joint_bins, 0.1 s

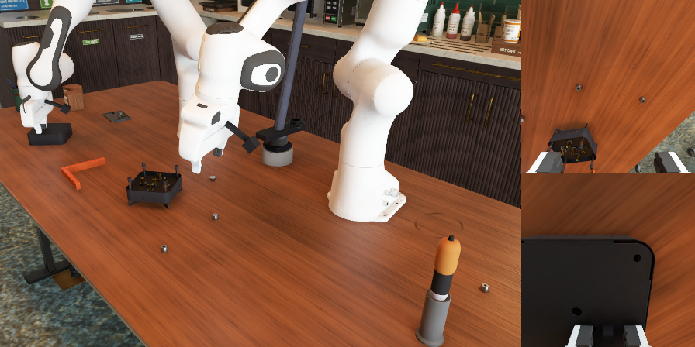R joints -20 27 -11 130 13 23 -4, 504 -645 813, 0 0 -100, 61 79 0, 26. L joints 27 -16 -8 160 10 29 -54, 428 219 961, 7 -15 -99, 91 42 0, 80. Camera 975 980 1368, -61 -66 -43, -74 67 1

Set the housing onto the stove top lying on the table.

128 128 128 128 128 128 128 65 128 128 128 128 128 128 128 255
